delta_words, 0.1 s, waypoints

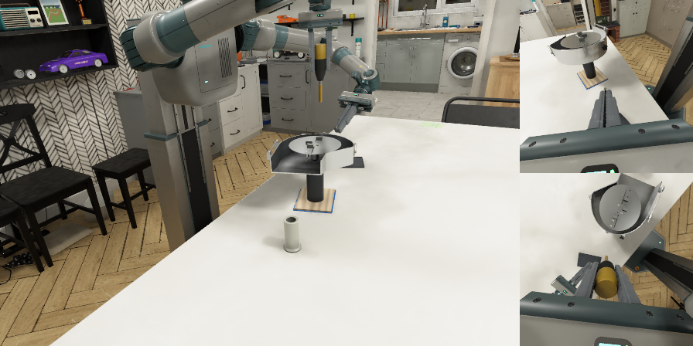R 180 173 1153, 0 100 1, -100 0 10, 36. L 258 408 1233, -59 52 -62, -74 -3 68, 2. Base. Camera 563, -3 42 91, 100 8 0

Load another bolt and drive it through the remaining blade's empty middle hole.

R left 1 tipaway 0 close 10 L left 20 up 45 near 18 tipnear 17 tipleft 13 close 2 B500500500
